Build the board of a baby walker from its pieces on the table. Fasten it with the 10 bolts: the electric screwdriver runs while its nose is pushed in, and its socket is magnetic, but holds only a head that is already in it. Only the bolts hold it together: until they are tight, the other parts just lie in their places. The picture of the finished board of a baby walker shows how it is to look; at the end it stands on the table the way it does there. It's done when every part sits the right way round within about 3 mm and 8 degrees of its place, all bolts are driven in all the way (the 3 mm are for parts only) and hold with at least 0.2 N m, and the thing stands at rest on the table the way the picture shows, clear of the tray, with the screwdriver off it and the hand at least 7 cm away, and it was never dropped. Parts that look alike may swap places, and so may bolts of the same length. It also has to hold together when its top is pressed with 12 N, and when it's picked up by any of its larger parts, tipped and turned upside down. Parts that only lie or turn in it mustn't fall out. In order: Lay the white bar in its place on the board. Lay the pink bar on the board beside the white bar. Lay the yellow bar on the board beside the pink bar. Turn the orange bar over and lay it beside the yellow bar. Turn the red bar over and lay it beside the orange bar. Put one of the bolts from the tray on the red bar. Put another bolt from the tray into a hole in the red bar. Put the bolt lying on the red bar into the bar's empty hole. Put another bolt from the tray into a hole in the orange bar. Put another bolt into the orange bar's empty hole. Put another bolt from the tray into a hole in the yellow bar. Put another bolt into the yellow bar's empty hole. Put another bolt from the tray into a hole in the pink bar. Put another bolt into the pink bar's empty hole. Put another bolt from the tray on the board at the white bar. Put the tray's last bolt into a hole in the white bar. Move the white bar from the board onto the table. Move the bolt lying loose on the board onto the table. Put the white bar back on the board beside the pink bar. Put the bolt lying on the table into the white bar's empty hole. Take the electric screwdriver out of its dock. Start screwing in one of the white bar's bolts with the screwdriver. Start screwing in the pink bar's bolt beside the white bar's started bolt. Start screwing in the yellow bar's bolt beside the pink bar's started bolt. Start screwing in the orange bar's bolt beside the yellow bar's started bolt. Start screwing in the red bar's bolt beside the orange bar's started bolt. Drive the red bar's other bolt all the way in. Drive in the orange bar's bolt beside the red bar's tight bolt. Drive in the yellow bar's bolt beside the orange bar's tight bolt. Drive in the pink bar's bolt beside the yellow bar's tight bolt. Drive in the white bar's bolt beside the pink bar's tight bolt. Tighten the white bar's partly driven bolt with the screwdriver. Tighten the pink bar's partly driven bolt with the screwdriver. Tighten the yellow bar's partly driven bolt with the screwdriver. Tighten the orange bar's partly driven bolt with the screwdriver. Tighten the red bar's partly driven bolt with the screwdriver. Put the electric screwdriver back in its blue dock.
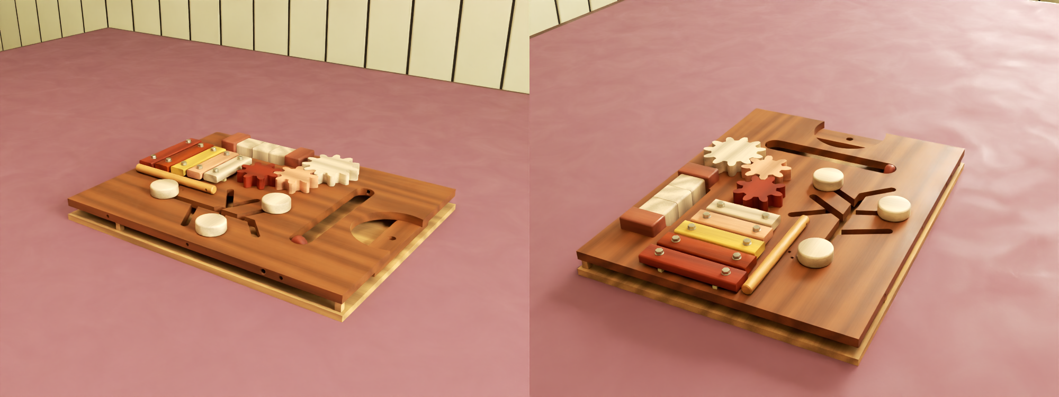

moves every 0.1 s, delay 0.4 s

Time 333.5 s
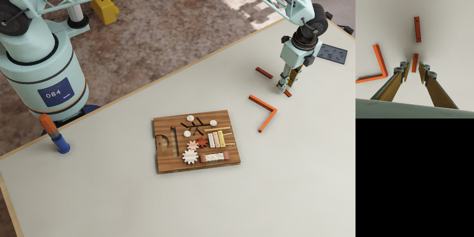C556 R614763475501600501584498554032e512617475

hold
hold
hold
hold
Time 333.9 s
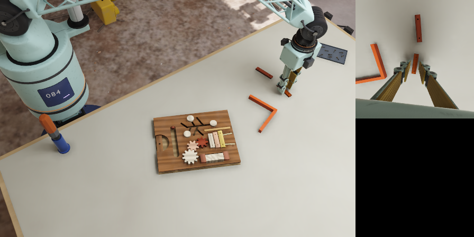C556 R614766475501600501584499555032e513620476

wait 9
R500500500500500500494
R500502500
R500504500
R501506501
R501506501
R500505501
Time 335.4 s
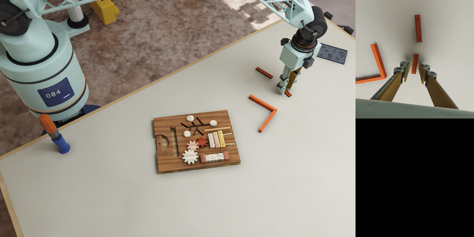C556 R614766475501600501584499555030e513620476

R500504500
R500503500
hold
R500501500500500500474
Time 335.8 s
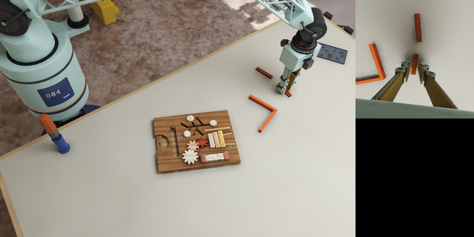C556 R614767475501600501584499555026e513621476

hold
hold
hold
hold
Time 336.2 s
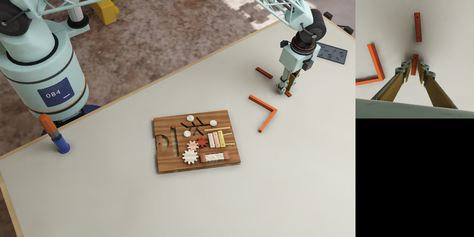C556 R614769475501600501584499555026e513622476

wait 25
R499499500
R499491500
R497480498
R489471489500502500500
R480469478500504500500
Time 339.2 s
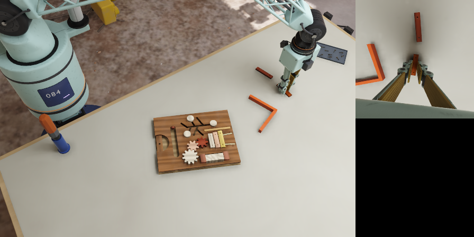C556 R614769475501600501584499555016e514622476

R471474468501506501500
R466480463501507502500
R463488461500508502500
R461492460500509502500
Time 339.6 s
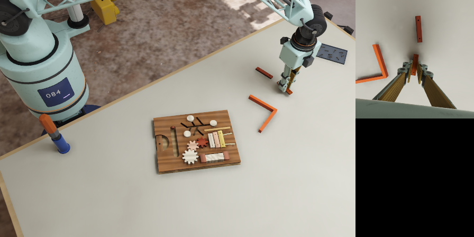C556 R613764474502600500584498554016e511615475

R461495460499509502500
R461497460500508502500
R460499461499508502500
R460500460500509502500
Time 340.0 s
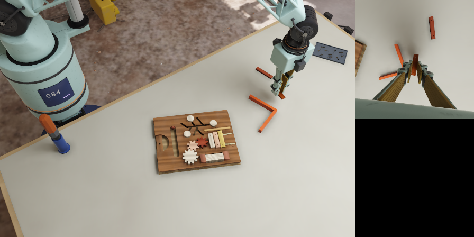C556 R599754459503600501589497545016e503598466

R460500460499509502500
R459500460500509502500
R459501461500508502500
R459503460499508502500
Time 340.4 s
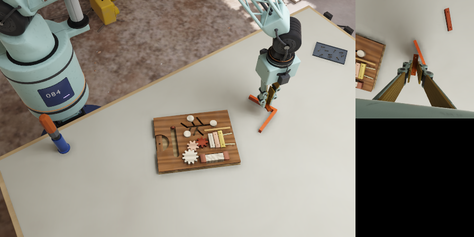C556 R583752443503600501594497534016e496587456

R462506462499507502500
R466508466499506502500
R475513474
R483518482499502502500
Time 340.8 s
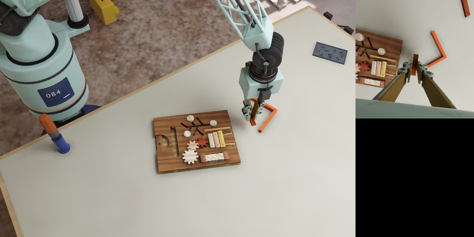C556 R569752429503600501597497523016e489579445

R493517491
R498514497
R500507500
hold
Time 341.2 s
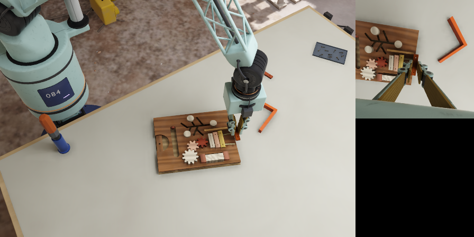C556 R552756413502600501599498514016e484577435

hold
hold
hold
hold
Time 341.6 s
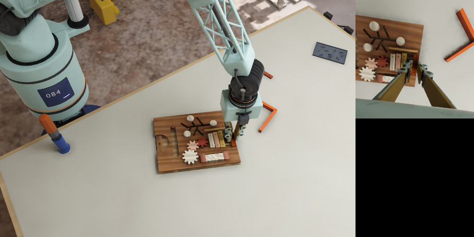C556 R550762410501600500599499513016e486581433

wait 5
R500501500
R501502500
hold
R500501500500500500515
hold
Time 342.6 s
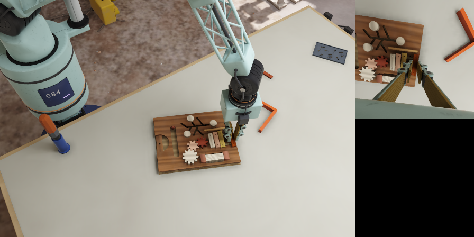C556 R550761410501600500599499513016e486581433

hold
hold
hold
R501500500500500503500
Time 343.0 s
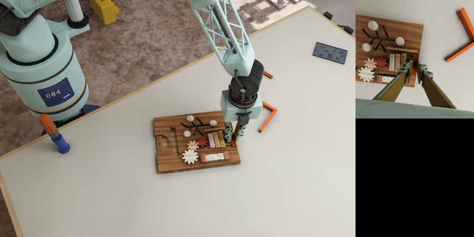C556 R550762411501600500599499513016e486581433

R502498501499500509500
R503497501498500513500
R504497501498500515500
R501498500498500514500
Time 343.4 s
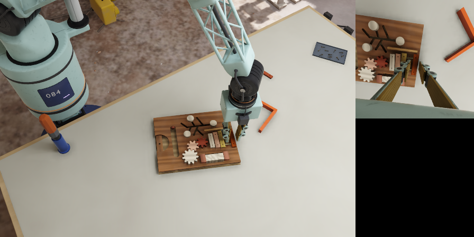C556 R550762410501600500599499513032e486581433

R499499500498500511500
R494499499498499507500
R492499499
R490500499
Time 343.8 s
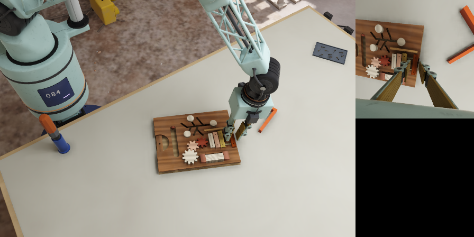C556 R552761411484599499598516513032e491587435

R490500499
R492500498
R492500498
R494499499
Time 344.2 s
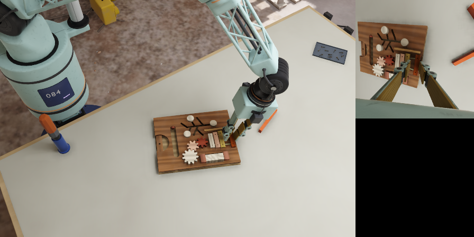C556 R550761411476597497596525513032e494592436

R496500499
R498500499
R498500500
hold
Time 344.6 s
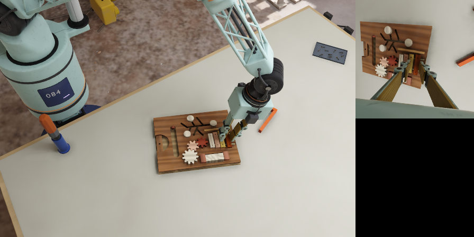C556 R546761410476597496596524513032e493590436

R500500500
hold
hold
hold
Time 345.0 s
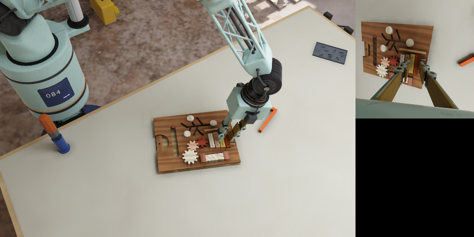C556 R545761410476597497596525513032e492589435

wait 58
R500499500
R502493501500501499500
R506484502500501498540
R511476506500505496540
R515473512501510495540
